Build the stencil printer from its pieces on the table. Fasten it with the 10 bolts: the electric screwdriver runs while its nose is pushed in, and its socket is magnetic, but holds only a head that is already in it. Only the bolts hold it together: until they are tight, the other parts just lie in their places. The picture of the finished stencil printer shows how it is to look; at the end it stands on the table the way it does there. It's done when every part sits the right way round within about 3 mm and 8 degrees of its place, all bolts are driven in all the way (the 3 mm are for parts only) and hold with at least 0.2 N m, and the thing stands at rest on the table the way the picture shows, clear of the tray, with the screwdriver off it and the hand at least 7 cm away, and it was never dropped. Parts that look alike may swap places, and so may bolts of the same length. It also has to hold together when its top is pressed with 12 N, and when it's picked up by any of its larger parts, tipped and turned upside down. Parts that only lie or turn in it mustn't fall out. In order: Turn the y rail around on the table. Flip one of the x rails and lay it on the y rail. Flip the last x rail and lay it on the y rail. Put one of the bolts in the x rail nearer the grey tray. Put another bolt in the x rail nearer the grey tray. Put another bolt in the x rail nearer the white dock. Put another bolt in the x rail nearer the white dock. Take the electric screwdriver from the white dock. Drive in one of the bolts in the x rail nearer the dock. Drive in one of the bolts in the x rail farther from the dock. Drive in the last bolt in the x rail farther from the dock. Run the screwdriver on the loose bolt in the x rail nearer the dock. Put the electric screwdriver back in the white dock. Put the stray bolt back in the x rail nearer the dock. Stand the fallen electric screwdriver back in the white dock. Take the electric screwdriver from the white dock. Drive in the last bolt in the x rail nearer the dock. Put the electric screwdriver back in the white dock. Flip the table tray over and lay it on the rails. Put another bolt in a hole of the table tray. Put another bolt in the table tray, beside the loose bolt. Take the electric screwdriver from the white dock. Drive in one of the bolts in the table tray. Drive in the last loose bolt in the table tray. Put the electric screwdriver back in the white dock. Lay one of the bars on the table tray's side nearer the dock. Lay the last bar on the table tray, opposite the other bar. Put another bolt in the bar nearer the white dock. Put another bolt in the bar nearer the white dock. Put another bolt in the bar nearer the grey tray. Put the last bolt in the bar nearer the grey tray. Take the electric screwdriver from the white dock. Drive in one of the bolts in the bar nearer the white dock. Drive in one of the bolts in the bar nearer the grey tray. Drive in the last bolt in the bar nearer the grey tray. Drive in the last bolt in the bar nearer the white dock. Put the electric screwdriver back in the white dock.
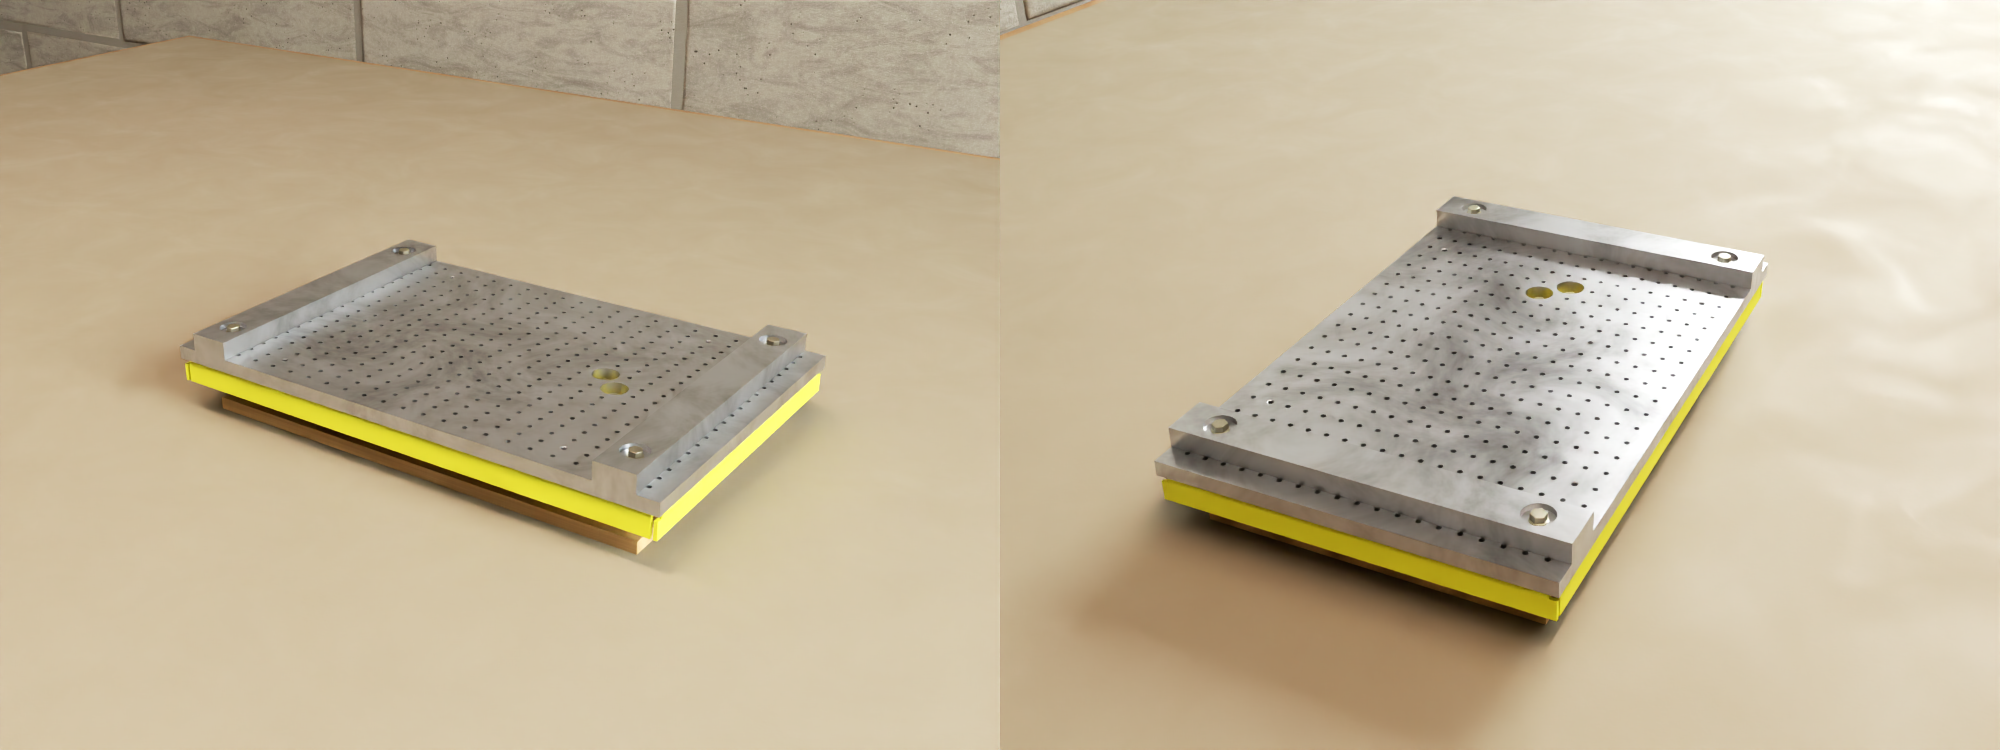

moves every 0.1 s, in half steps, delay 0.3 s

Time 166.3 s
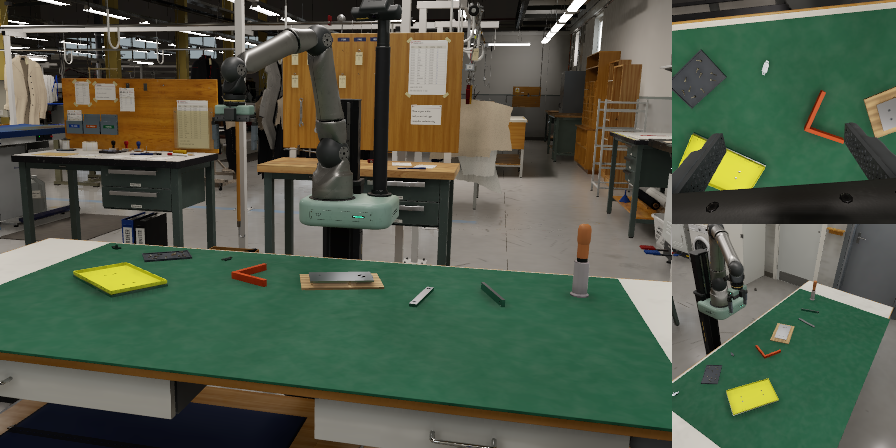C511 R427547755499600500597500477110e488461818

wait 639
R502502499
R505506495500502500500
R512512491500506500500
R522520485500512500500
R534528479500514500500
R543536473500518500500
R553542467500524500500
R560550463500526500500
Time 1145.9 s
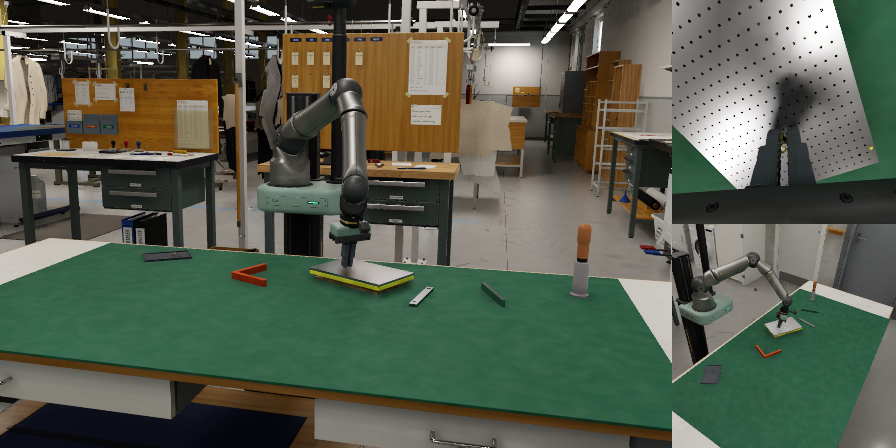C511 R513626717492598519412502453006e512505769

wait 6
R500502500
hold
R500500500
R500498500
hold
hold
R500502500
R500504500
R500504498
hold
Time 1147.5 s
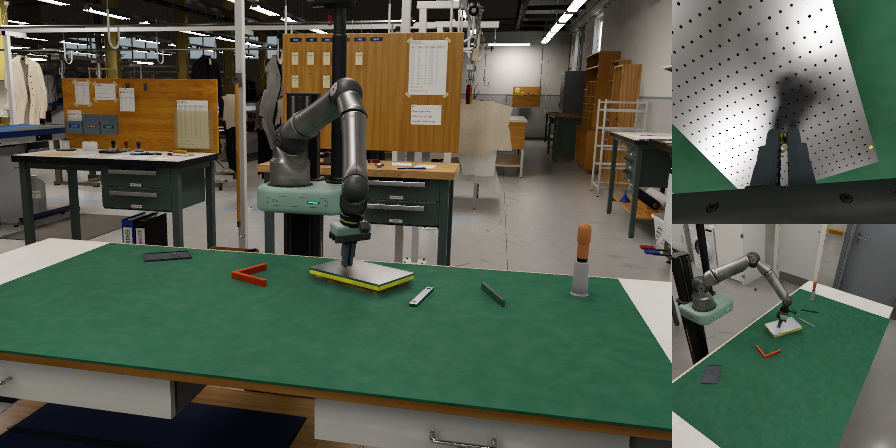C511 R513626717492598519412502453006e512504769

hold
R500504500
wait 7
R500502500
R500500500
R500498500
hold
hold
R498502501
hold
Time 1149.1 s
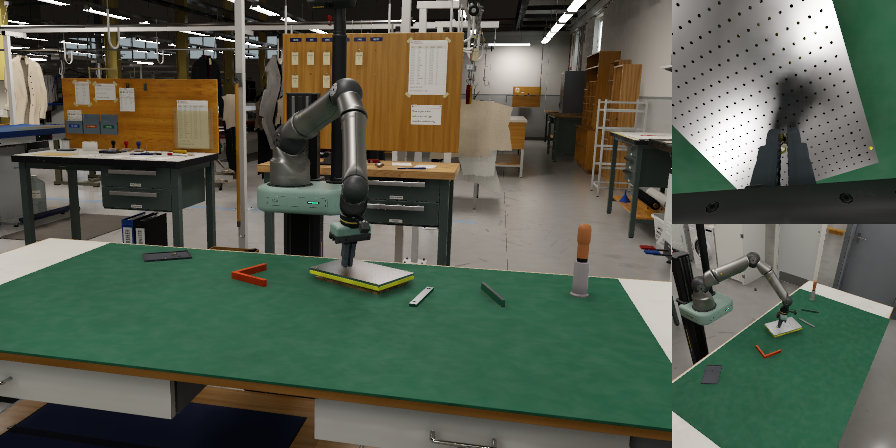C511 R513626717492598519412502453006e512505769

R500504500
hold
hold
hold
hold
hold
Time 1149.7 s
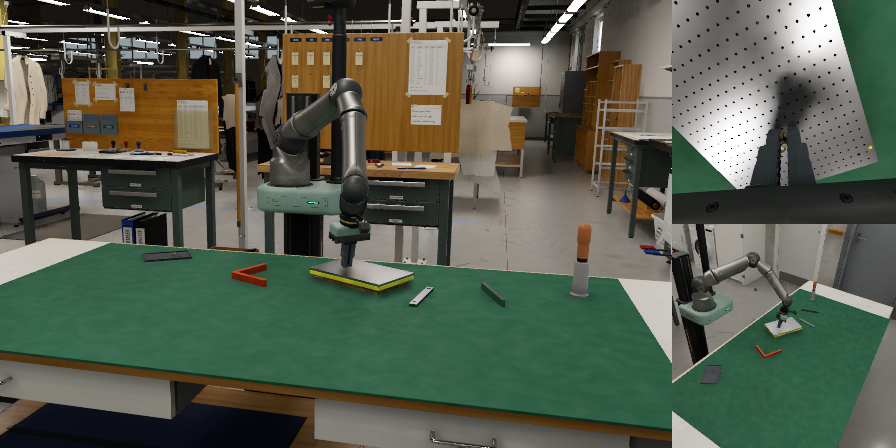C511 R513626717492598519412502453006e512505769

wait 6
R500500500
hold
R500498500
hold
R500500498
R500502498
R500504500
R500504500
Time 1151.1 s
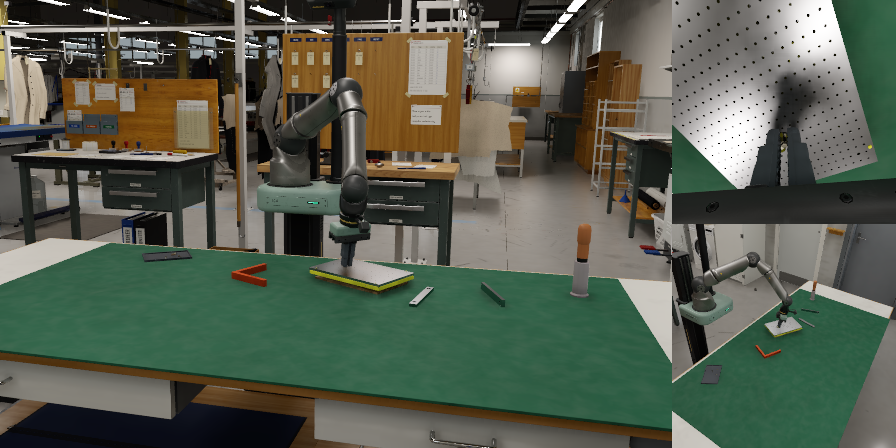C511 R513626717493598519412502453006e512504769

hold
R500502500
hold
hold
hold
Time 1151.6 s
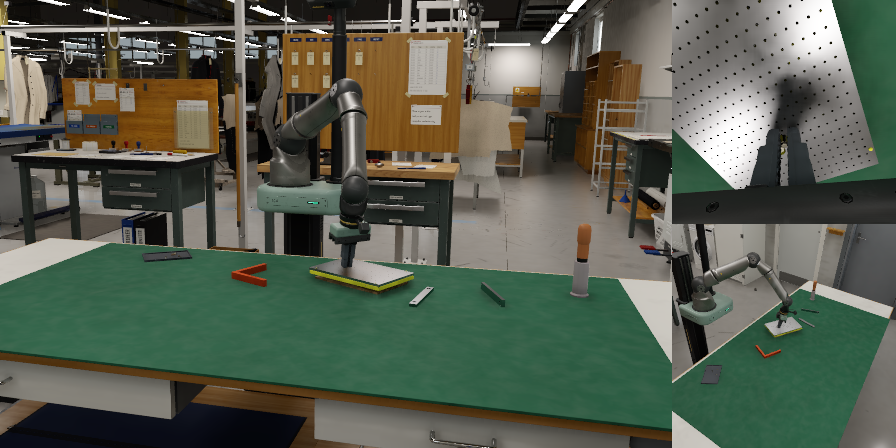C511 R513627717492598519412502453006e512505769

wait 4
R500500500500500500515
R500500500500500500505
hold
hold
R500494500
R502480500
R502470500
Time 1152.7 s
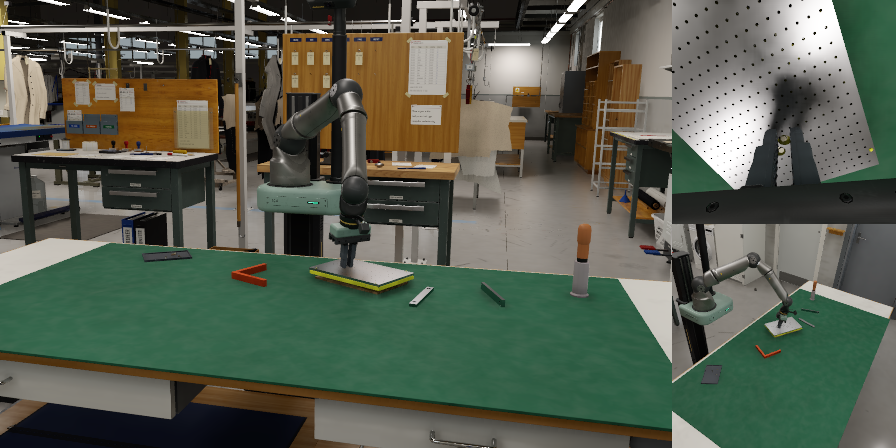C511 R513627717492598519412502453011e512505769

R500466500
R498472500
R500486500
hold
hold
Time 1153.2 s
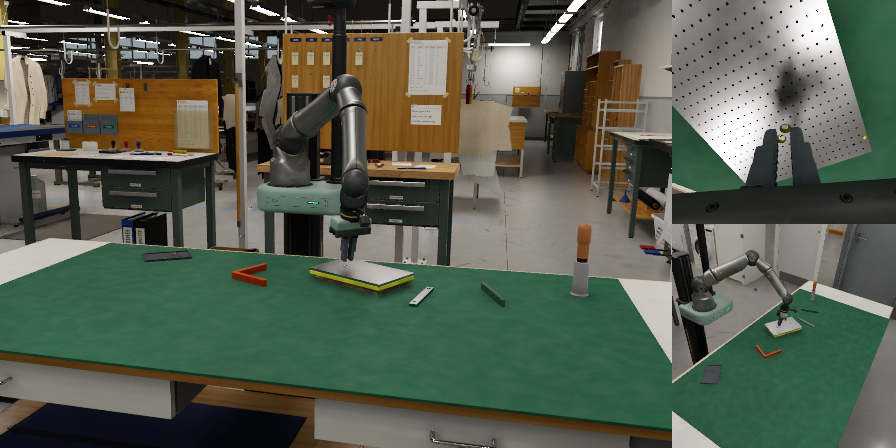C511 R513621717492598519412502453011e511501771

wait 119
B500501500
B500507500
B500516500
R502500500 B500526500
B499535501
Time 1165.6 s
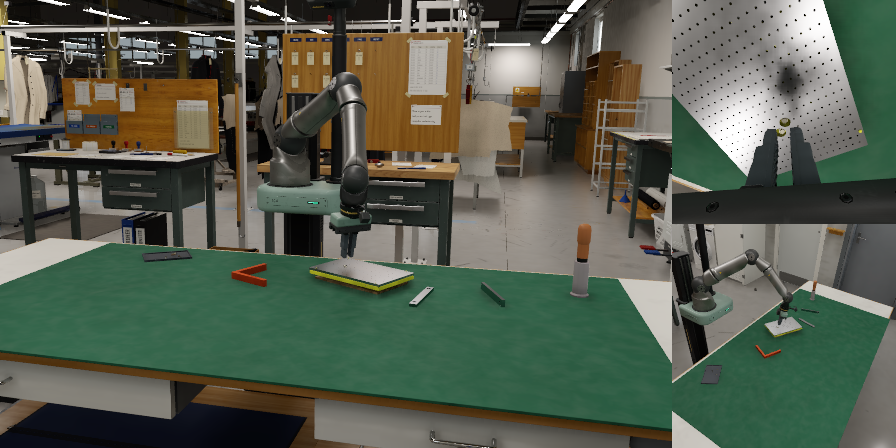C511 R513619717493598519412502453011e511500771

B499542501
B500549500
B500555500
B500560501
B500564501
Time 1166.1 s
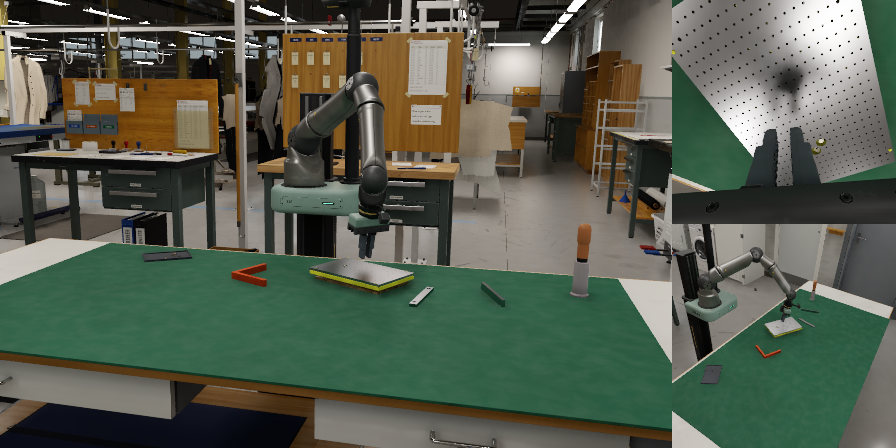C511 R528619713493598519412502453011e527500768

B500566501
B499567501
B499567501
B501565500
B501562500
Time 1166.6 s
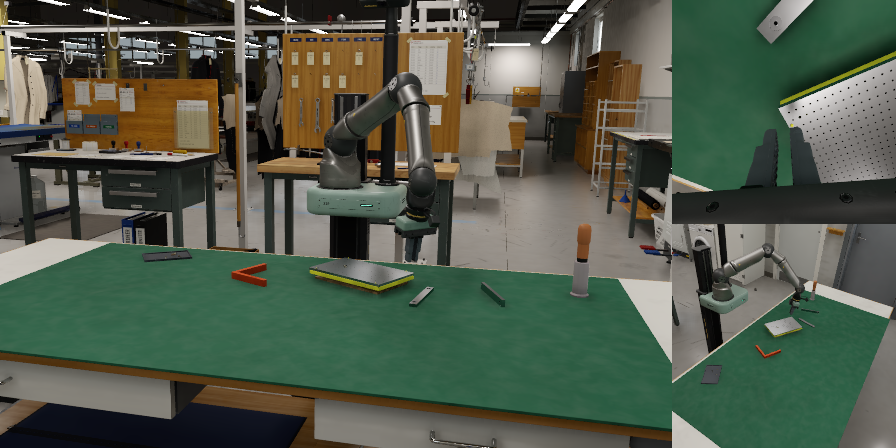C511 R562619705492598519412502453011e560500760

B499557501
B499552501
B500545500
B500538500
B500530500
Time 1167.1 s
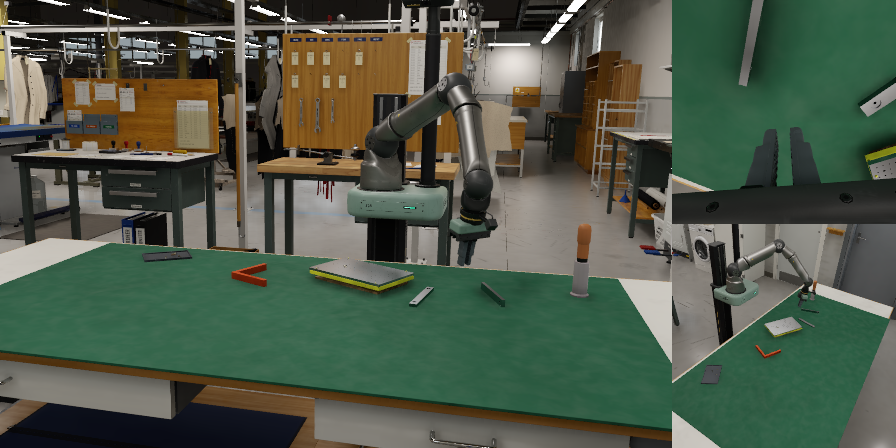C511 R597619697492598519412502453011e595500751

B500521500
B500512500
hold
hold
hold
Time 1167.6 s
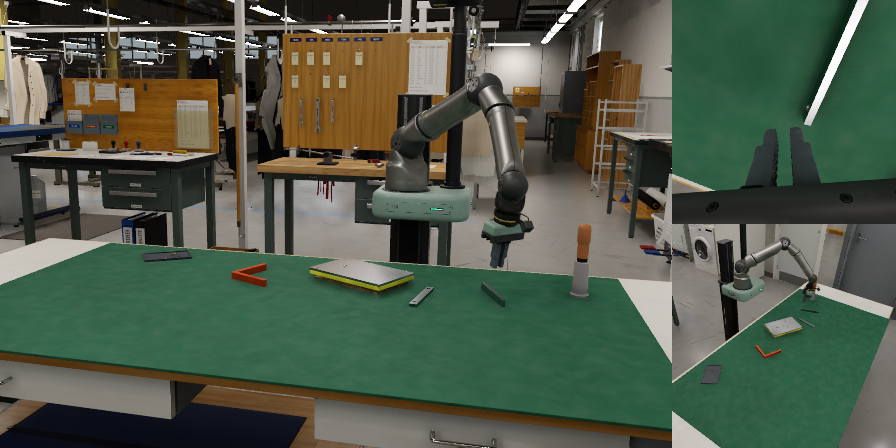C511 R616619692492598519412502453011e614500747

hold
hold
hold
hold
hold
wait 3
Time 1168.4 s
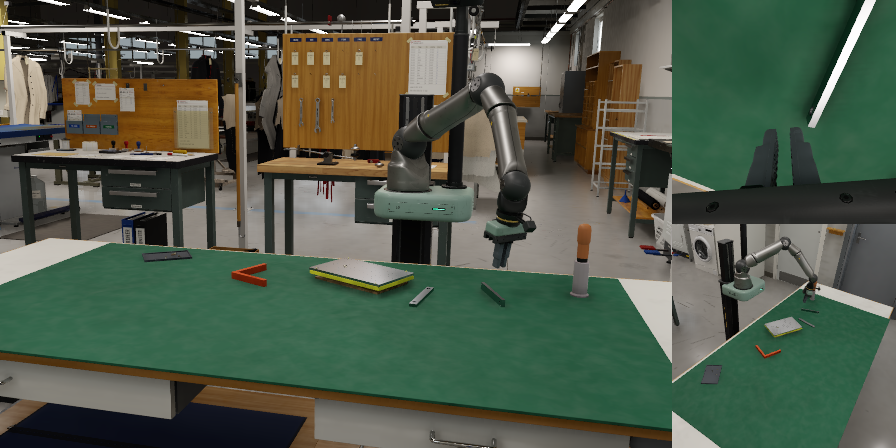C511 R617619692492598519412502453011e615500746

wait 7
R502498499500498500504
R509496498500496500500
R517492498499492498500
R524484495497488495500
R529474492497482495508
R530464493497476495500
R535452492496470493508
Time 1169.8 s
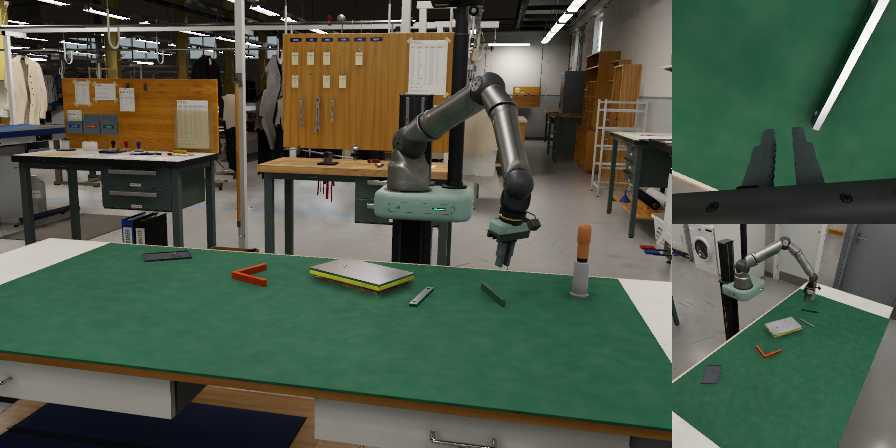C511 R619618691493598518414503449015e615500747

R537442492494468490500
R537434492494466492508
R535430492496464493500
R533426491496464493508
R529424492493466494500
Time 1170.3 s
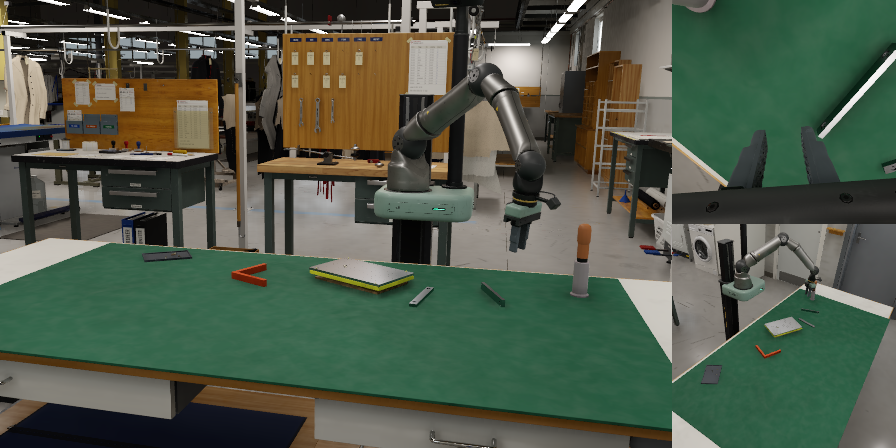C511 R629605689496599511431505428039e614493751

R532426493493466494507
R537432492493468494500
R541444491495472497504
R550454489495478497500
R560466488497484497500
